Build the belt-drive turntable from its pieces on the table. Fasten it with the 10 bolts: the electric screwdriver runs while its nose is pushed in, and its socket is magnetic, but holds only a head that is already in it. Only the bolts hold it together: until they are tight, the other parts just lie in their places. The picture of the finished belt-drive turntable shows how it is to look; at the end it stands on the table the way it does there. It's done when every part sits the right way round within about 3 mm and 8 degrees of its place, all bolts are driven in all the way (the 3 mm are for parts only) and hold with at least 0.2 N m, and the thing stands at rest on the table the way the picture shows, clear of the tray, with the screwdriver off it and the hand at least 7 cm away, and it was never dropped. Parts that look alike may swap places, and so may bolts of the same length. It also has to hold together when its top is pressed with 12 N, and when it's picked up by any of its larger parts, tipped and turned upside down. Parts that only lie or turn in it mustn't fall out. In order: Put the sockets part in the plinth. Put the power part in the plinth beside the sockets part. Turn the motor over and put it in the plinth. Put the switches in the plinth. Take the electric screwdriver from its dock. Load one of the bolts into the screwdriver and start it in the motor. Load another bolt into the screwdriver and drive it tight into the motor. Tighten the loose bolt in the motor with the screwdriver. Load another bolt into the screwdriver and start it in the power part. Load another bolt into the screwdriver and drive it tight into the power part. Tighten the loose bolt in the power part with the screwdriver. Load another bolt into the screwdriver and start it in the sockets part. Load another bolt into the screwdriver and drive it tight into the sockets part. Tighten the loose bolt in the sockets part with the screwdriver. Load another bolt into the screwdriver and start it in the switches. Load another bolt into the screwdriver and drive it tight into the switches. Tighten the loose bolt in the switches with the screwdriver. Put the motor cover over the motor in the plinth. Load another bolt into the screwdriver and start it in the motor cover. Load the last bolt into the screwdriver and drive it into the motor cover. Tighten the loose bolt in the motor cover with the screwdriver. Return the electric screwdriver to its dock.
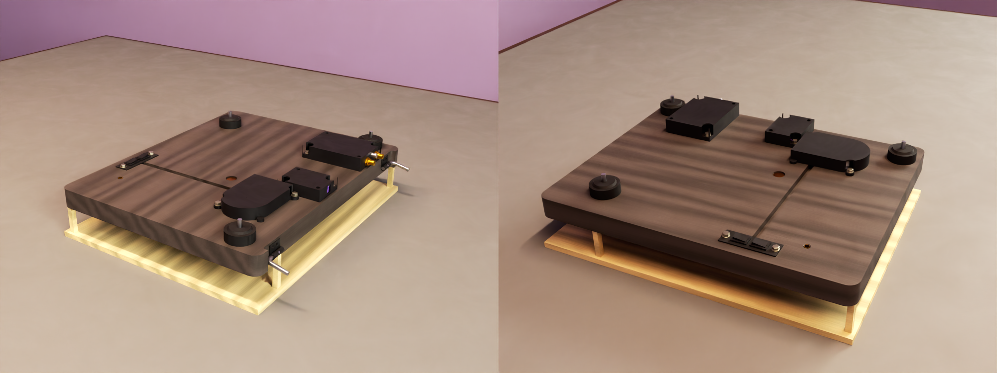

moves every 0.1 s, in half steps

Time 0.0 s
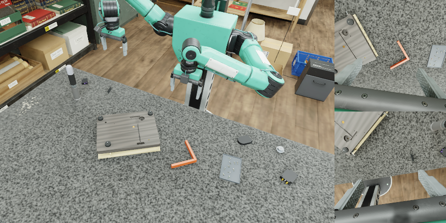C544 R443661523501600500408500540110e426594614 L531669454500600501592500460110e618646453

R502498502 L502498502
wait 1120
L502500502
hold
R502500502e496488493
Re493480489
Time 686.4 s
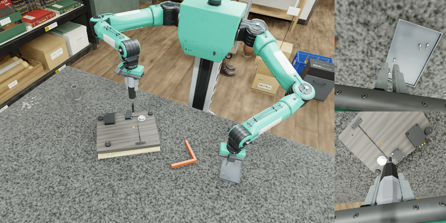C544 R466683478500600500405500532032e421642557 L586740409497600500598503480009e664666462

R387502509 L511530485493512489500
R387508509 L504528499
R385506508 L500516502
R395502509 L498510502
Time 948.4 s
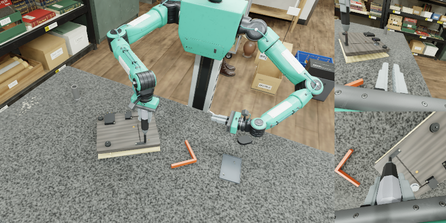C544 R488694437500600500405500532032e449643522 L569708460409514540540498592009e693678490

hold
hold
hold
hold
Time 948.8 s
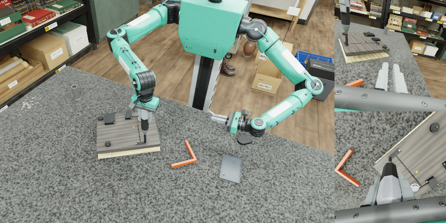C544 R488695437500600499405500532032e449643522 L569708460409514540540498592009e693678490

R499506504
hold
hold
R498506502
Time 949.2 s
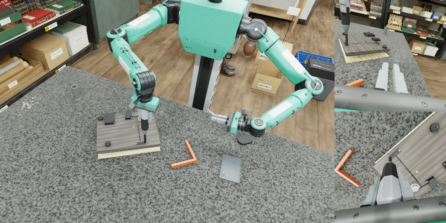C544 R488695437500600499405500532032e449643522 L569708460409514540540498592009e693678490

R498508502
hold
hold
hold
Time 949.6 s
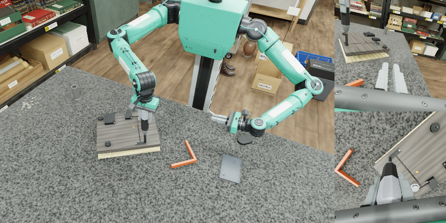C544 R488695437500600500405500532032e449643522 L569708460409514540540498592009e693678490

hold
hold
R499506504
hold
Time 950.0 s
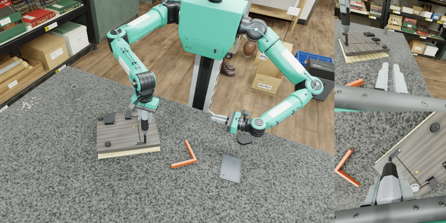C544 R488695437500600499405500532032e449643522 L569708460409514540540498592009e693678490

hold
hold
R499506504
hold
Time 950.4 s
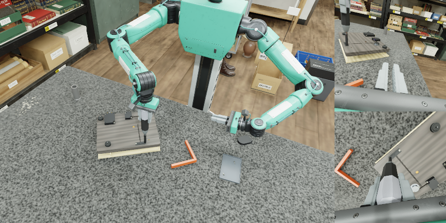C544 R488695437500600499405500532032e449644522 L569708460409514540540498592009e693678490

R498508502
hold
hold
R499506504
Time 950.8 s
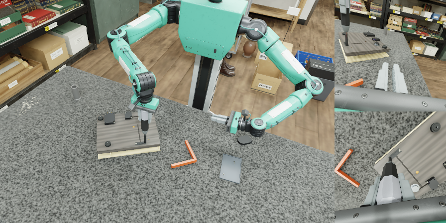C544 R488696437500600500405500532032e449644522 L569708460409514540540498592009e693678490

hold
hold
hold
R499500504
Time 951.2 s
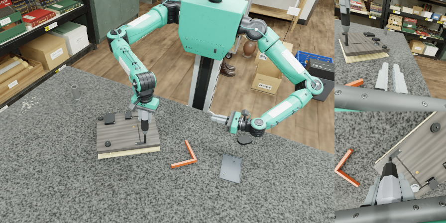C544 R488696437500600499405500531032e449644522 L569708460409514540540498592009e693678490

R499494504
R499494504
hold
hold
hold
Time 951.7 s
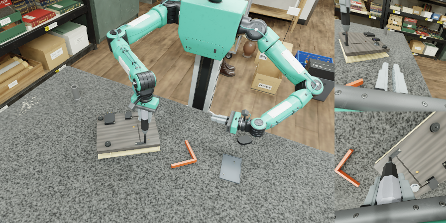C544 R488695437500600499405500532032e449643522 L569708460409514540540498592009e693678490

hold
hold
hold
hold
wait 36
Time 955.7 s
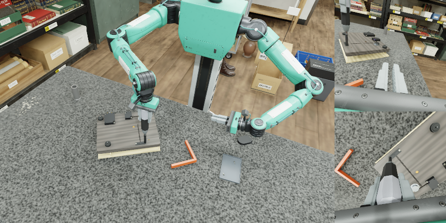C544 R488695437500600499405500532032e449643522 L569708460409514540540498592009e693678490

hold
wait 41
R499490504
R499474504
R495456507
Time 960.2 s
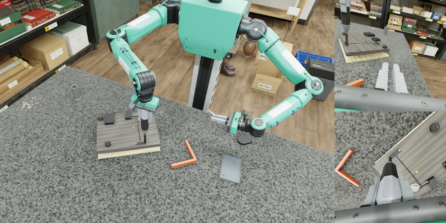C544 R488694437500600499405500532032e449643522 L569708460409514540540498592009e693678490

R492446510e496472499
R480454527 L503500503494502499505
R457470553 L509504502483502498500
R439480573 L517506502466506495500e507476503
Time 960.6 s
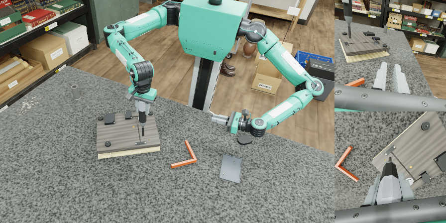C544 R483685442500600500405500532032e443639526 L570709459410517540541503591014e695678490

R429488586 L528516506449510493500
R429488592 L538520504437516492507
R429492596 L544526502432522491500
R431488594 L547524500430526489506
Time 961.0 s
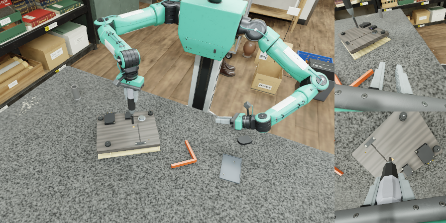C544 R469684460500600499405500532032e428639544 L578713460415538538551536578021e699671492

R431488592 L548522502430530489500
R430488590 L548520502433534486505
R430488590e460494593 L548520502435538486500
R429488592 L549522499437542486506
